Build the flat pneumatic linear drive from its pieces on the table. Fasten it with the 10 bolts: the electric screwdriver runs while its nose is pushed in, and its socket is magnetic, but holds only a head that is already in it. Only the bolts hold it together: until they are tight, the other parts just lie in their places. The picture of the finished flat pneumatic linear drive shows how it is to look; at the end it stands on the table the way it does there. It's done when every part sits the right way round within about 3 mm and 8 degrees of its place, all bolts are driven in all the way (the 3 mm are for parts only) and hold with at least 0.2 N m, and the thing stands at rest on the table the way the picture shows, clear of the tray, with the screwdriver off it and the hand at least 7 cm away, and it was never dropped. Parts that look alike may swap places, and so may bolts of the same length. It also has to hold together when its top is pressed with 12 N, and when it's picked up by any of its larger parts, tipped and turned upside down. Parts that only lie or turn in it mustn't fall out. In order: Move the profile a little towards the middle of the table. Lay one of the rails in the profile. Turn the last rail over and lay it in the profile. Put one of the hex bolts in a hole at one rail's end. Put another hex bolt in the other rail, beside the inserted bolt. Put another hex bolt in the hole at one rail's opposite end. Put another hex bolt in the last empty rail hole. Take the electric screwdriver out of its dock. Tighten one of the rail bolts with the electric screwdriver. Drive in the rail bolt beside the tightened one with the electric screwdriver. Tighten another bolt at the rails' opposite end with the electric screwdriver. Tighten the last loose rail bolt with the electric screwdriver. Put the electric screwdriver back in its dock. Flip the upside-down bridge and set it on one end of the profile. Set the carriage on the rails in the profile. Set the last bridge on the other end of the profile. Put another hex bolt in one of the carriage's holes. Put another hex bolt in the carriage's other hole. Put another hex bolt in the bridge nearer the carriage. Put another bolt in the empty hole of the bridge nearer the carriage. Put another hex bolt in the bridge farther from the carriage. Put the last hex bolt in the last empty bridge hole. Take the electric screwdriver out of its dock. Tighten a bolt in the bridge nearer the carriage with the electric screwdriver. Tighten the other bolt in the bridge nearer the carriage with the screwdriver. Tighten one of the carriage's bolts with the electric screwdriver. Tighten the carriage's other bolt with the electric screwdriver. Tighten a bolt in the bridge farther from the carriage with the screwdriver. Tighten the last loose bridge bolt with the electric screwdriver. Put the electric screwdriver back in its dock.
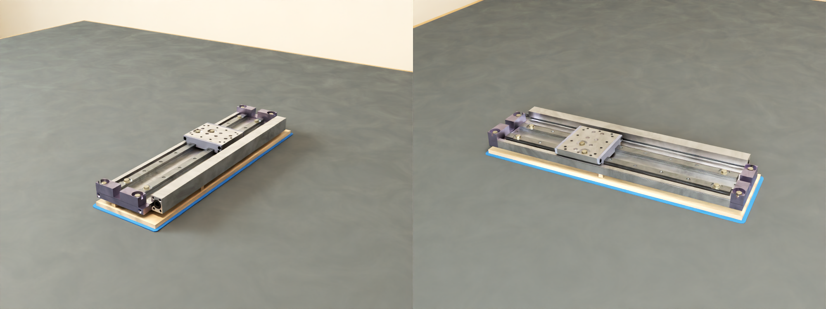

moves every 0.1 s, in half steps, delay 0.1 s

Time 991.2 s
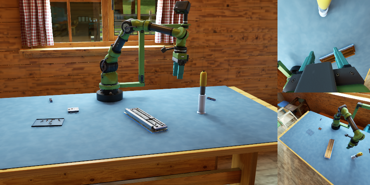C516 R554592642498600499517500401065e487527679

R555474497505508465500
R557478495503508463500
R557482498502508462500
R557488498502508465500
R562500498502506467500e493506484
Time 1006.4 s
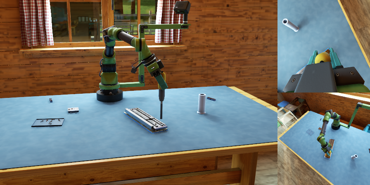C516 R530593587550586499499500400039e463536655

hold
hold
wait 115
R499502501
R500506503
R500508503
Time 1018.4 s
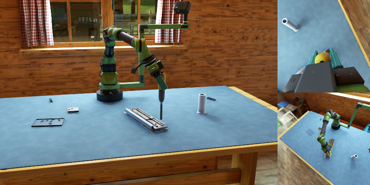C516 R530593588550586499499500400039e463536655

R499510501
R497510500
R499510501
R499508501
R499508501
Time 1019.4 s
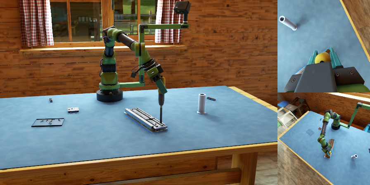C516 R530598588550586499499500400039e462537655

R501512499
R500512500
R501512501
R501512501
hold
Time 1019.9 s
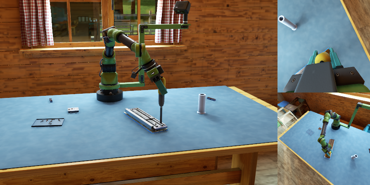C516 R530599588550586499499500400039e463537654

R500510500
hold
hold
R500510500
hold
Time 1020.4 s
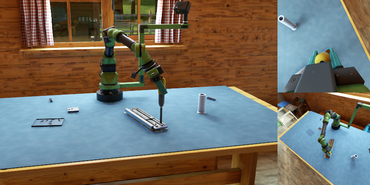C516 R530599588550586499499500400039e463537654

hold
R500512500
hold
hold
hold
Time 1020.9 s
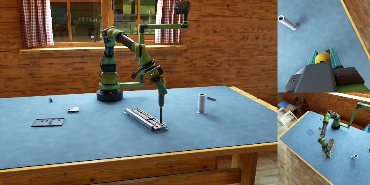C516 R530599588550586499499500400039e462537654

hold
hold
hold
R500512500
hold
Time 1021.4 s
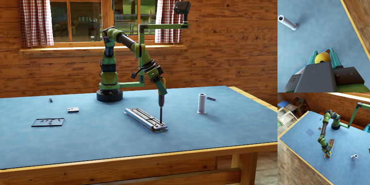C516 R530599588550586499499500400039e462537654

hold
hold
hold
hold
R501510499
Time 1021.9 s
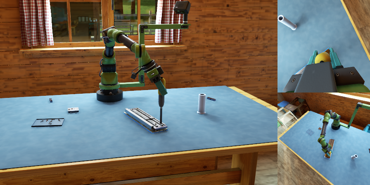C516 R530599588550586499499500400039e462537654

R501512499
hold
hold
R500512500
hold
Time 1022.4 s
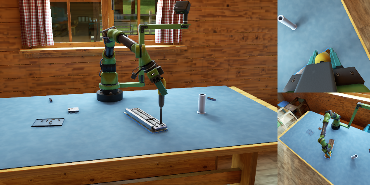C516 R530600588550587500499500400039e463537654

hold
R500512497
hold
hold
R500512500
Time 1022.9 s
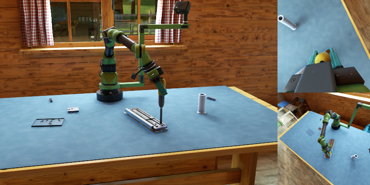C516 R530600588550586500499500400039e463538654

hold
hold
hold
hold
hold
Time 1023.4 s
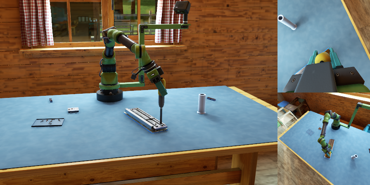C516 R530600588550586500500500400039e463538654

hold
hold
hold
hold
hold
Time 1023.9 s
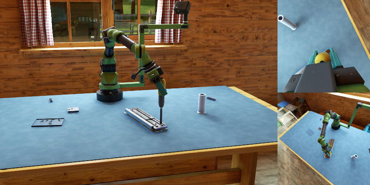C516 R530600588550586500499500400039e463538654

R501512501
hold
hold
R500512500
hold
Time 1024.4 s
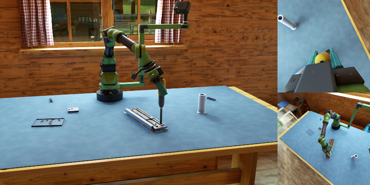C516 R530600588550586499499500400039e463537654

hold
hold
hold
hold
hold
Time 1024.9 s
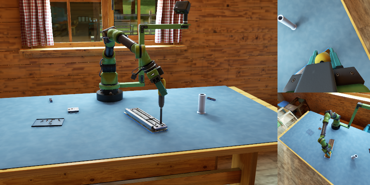C516 R530600588550586499499500400039e462537654

hold
hold
hold
hold
hold
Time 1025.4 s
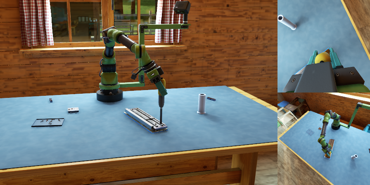C516 R530600588550586499499500400039e462537654

hold
hold
hold
hold
hold
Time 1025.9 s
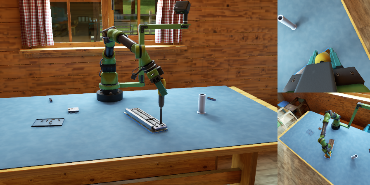C516 R530600588550586499499500400039e462537654

hold
hold
hold
hold
hold
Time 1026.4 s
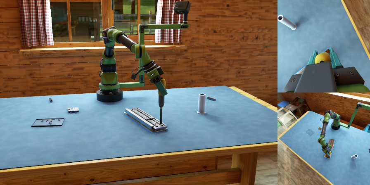C516 R530600588550586499499500400039e462537654

hold
hold
hold
hold
hold
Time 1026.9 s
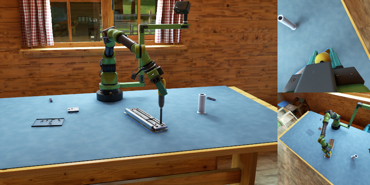C516 R530600588550586499499500400039e462537654

hold
hold
hold
hold
hold
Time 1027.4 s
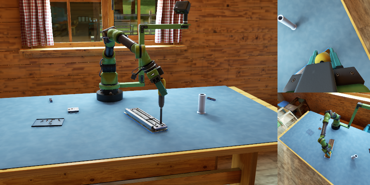C516 R530600588550586499499500400039e462537654

hold
hold
hold
hold
hold
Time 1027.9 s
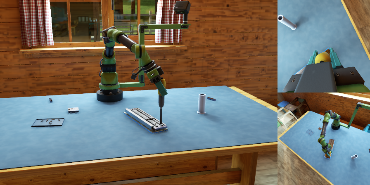C516 R530600588550586499499500400039e462537654

hold
hold
hold
hold
hold
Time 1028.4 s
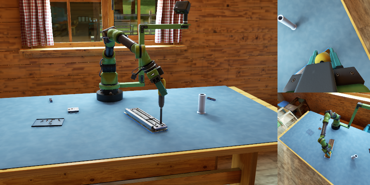C516 R530600588550586499499500400039e462537654

hold
hold
hold
hold
R500510500
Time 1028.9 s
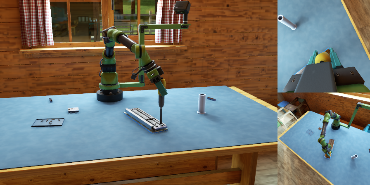C516 R530600588550586499499500400039e462537654

R500506500
R500500500
R500496500
R500492500
R500490500
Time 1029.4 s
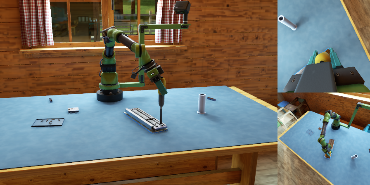C516 R530599588550586499499500400039e462537654

R499482499
R492474494
R480474491
R472478485
R471486484
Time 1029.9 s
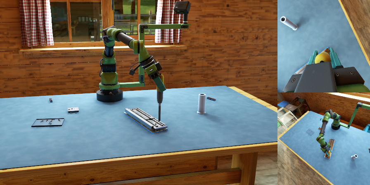C516 R528594586550586499499500400039e462537655

R482494490
R494496497
hold
hold
hold
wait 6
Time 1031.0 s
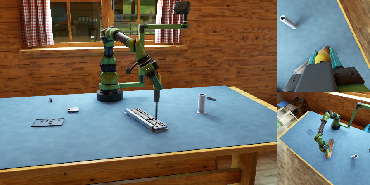C516 R525593584550586499499500400039e461537654

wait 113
R499502501
R497506500
R497508497
R499510499
R497510500
R497510500
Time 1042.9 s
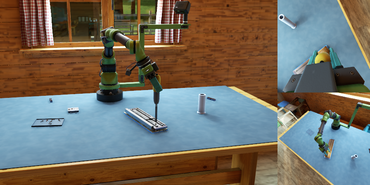C516 R524595584550586499499500400039e460538654

R500508500
R500506500
R500506500
R499506501
R500506500
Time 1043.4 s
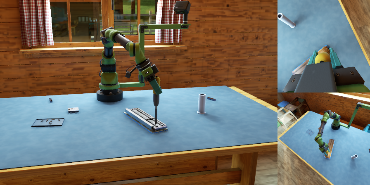C516 R524597584550586500499500400039e460538653

R500506500
R500510500
R500512500
R501512499
R500512497
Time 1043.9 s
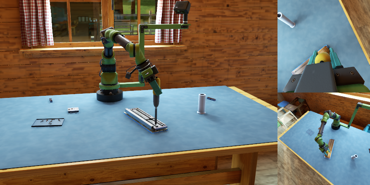C516 R524598584550586499499500400039e460538653

R499512499
hold
R500512500
hold
hold
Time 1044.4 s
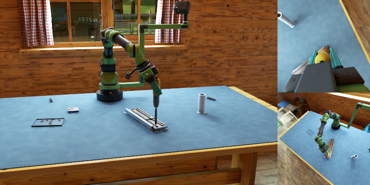C516 R524599584550586500499500400039e460538653

R501510501
hold
hold
R500510500
hold
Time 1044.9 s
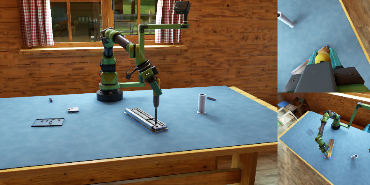C516 R524599584550587499499500400039e460538653

R499512501
hold
hold
R500512500
R501512499
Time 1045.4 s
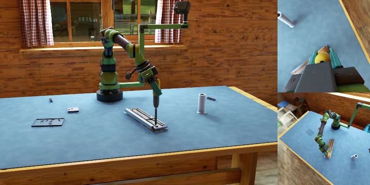C516 R524599585551586499499500400039e460538653

hold
R500512500
hold
R499512501
hold
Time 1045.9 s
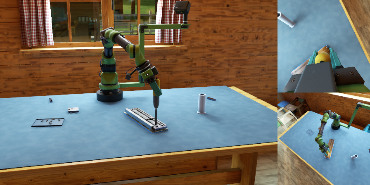C516 R524599584550586499499500400039e460538653

hold
hold
R500512500
hold
R500512500
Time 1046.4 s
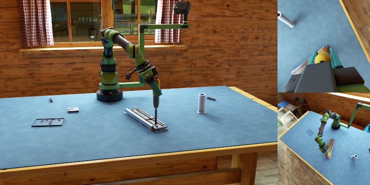C516 R524600584551586499499500400039e460538653

hold
hold
hold
R503512500
hold
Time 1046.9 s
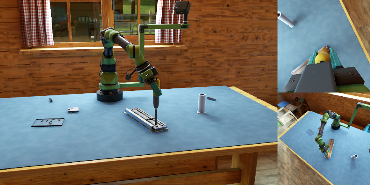C516 R524600584551586499499500400039e460538653

hold
R500512500
hold
hold
R500512500
